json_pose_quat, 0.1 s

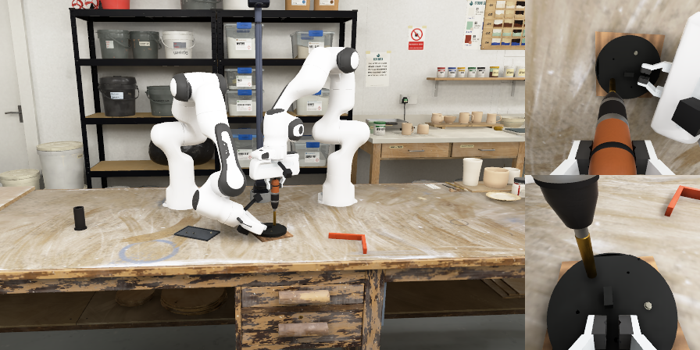R 446 -20 36, -25 85 -46, 96 29 1, 10. L 405 32 183, 1 0 -100, 41 -91 1, 32. Camera 2013 -113 618, -97 6 -24, 6 100 0
{"right": {"position": [0.446, -0.020, 0.036], "rotation": [0.414, -0.510, -0.687, -0.311], "gripper": 0.010}, "left": {"position": [0.405, 0.032, 0.183], "rotation": [0.002, 0.978, 0.209, 0.004], "gripper": 0.032}}

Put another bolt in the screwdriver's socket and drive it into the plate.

{"right": {"position": [0.446, -0.020, 0.034], "rotation": [0.413, -0.510, -0.687, -0.311]}, "left": {"position": [0.404, 0.032, 0.185], "rotation": [0.001, 0.978, 0.209, 0.002], "gripper": 0.000}}
